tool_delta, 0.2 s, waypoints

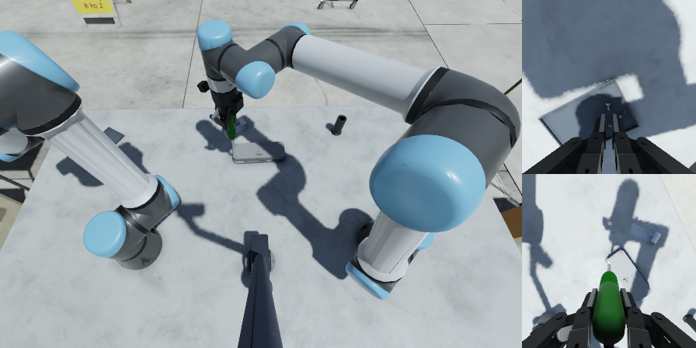R -103 589 503, -1 100 0, 55 0 83, 31. L -707 792 557, 0 100 0, -84 0 -55, 7. Camera 845, 0 89 46, 100 0 0

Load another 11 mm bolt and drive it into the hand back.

R500500499500500500490 L499499508500500499501
